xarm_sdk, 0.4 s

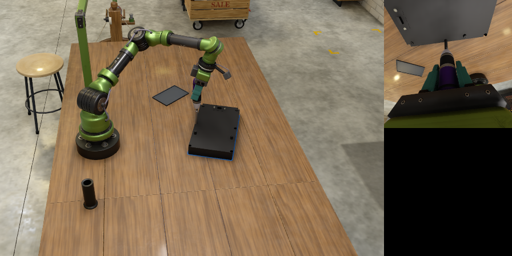R 393 60 944, -27 6 -96, -26 -97 1, 39. Camera 143 -1389 1902, 13 78 -61, 99 -14 3
arm.set_servo_cartesian([393.0, 60.0, 944.2, 179.6, 15.9, -15.0])
arm.set_gripper_position(352)

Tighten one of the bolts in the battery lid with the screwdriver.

arm.set_servo_cartesian([392.5, 60.2, 947.3, 179.6, 15.5, -14.9])
arm.set_gripper_position(0)
